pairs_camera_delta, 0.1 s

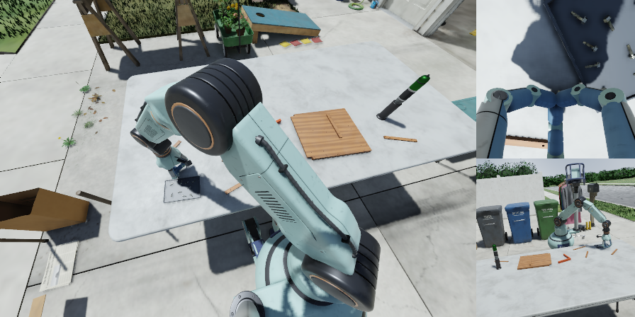R -262 51 693, 2 51 86, -76 56 -32, 0, tips 0 -7 132, 7 4 133, -7 4 132. Base. Head -14 62. Camera 650, 0 -47 -88

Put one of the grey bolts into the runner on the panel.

position x=+1 y=+8 z=-7 rotation rx=+12.7 ry=-1.3 rz=+1.8 thumb thumb_x=+0 thumb_y=+3 thumb_z=-2 index index_x=-3 index_y=-2 index_z=-2 middle middle_x=+4 middle_y=-2 middle_z=-3 | base forward=+0 left=+0 turn_left=+0.0 | head pan=-0.1 tilt=-0.1
